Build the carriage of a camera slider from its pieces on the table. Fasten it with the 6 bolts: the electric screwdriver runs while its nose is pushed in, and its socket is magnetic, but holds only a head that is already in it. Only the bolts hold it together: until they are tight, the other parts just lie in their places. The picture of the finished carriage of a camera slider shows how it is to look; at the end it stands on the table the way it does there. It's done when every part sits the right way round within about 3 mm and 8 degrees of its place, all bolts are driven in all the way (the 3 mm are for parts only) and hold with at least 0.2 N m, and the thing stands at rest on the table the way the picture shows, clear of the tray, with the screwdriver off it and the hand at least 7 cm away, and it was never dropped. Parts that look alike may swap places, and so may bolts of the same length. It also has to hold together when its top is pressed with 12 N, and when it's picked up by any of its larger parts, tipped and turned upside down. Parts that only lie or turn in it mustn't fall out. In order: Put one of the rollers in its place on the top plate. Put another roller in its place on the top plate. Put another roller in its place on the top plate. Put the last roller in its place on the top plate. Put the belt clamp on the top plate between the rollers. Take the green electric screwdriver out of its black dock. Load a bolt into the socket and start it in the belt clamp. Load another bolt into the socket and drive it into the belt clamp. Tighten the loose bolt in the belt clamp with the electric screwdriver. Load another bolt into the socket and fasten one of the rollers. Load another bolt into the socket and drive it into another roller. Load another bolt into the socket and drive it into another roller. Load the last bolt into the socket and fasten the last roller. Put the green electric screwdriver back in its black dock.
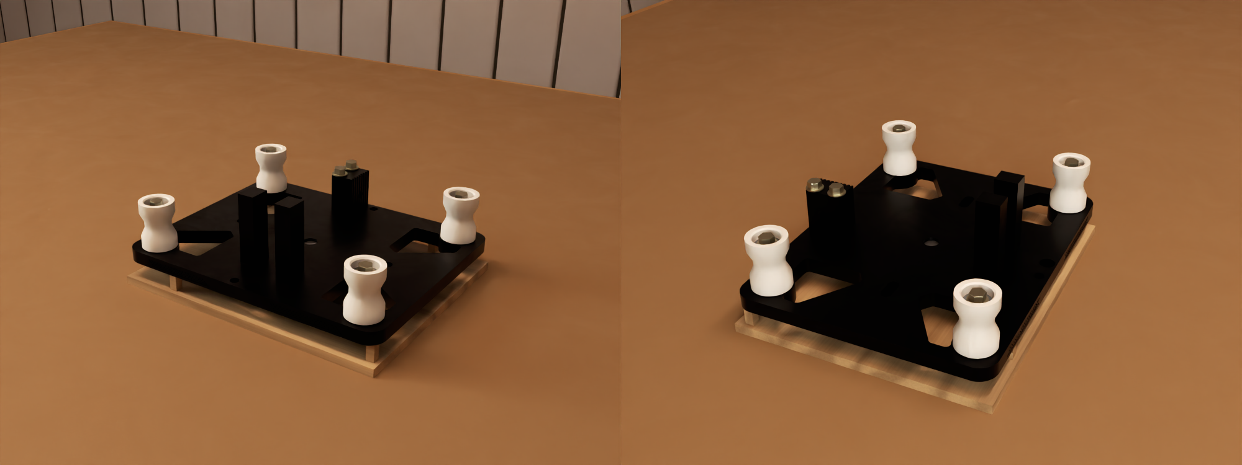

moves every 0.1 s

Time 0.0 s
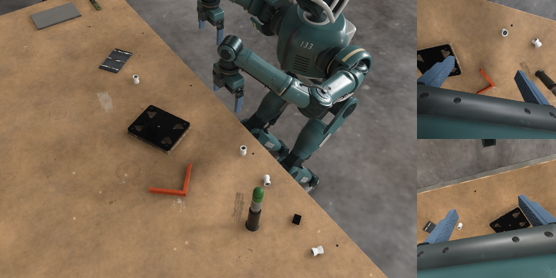C552 R500740565499600499553499415110e489720632 L512748488500600499559500419110e576722462

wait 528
R500499500 L500499500
R500494500e500494500 L500494500
R500485500e500485500 L500485500e500485500
R500478500e500477500 L500478500e500477500
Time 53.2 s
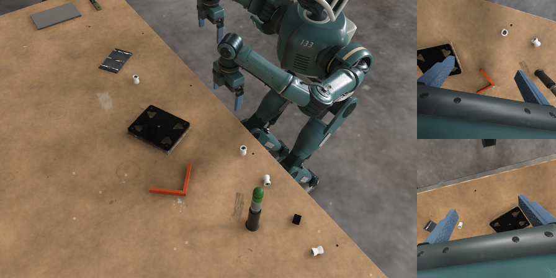C552 R499737565499600499553499415110e489717632 L512745488500600499559500419110e576719462

R500475500e500474500 L500474500e500474500
R500474500e500473500 L500474500e500473499
R500476500e499475500 L500476500e500476499
R500482500e499481500 L500483500e500482498
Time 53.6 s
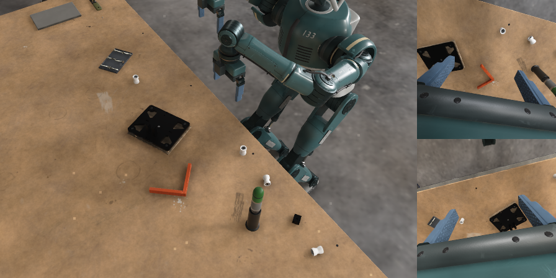C552 R500726565499600499553500415110e489706632 L512734488500600499559500419110e576708462

R500491500 L500492500
L500498500
hold
hold
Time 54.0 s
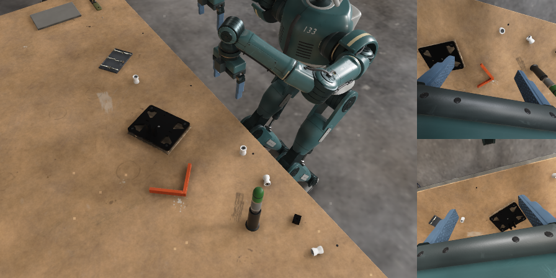C552 R499724565499600499553499415110e489704632 L512732488500600499559500419110e576706462

hold
hold
hold
B504502500
B516506500
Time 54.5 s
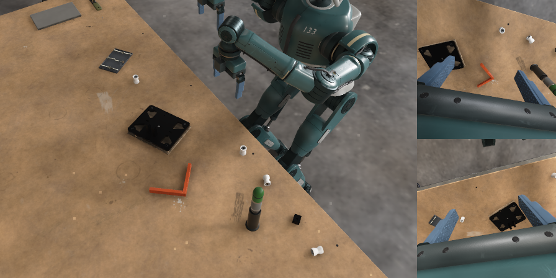C552 R499723565499600499553499415110e489703631 L512732488500600499559500419110e576706461

B530511500
B541515500
B542516500
B534513499
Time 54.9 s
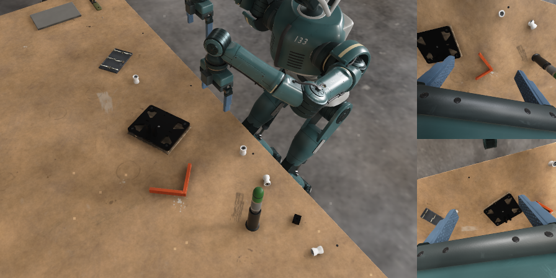C552 R488723550499600499553500415110e479703618 L501732473500600500559500419110e567706448

B519507499
hold
hold
hold
